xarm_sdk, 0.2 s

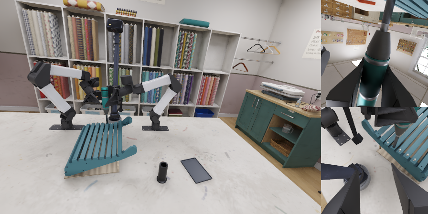R 40 -72 196, 49 62 -62, 83 -56 10, 62. L 171 -32 220, 67 -73 -12, 74 67 2, 37. Camera 990 135 556, -91 18 -37, 15 98 11
right.set_servo_cartesian([40.2, -71.6, 195.7, 170.7, -51.3, 63.4])
right.set_gripper_position(704)
left.set_servo_cartesian([170.5, -32.1, 220.0, 171.4, 83.0, 123.9])
left.set_gripper_position(423)

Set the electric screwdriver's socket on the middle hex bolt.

right.set_servo_cartesian([40.3, -71.4, 195.9, 170.7, -51.3, 63.4])
left.set_servo_cartesian([170.5, -32.1, 220.0, 171.0, 83.0, 123.4])
left.set_gripper_position(310)
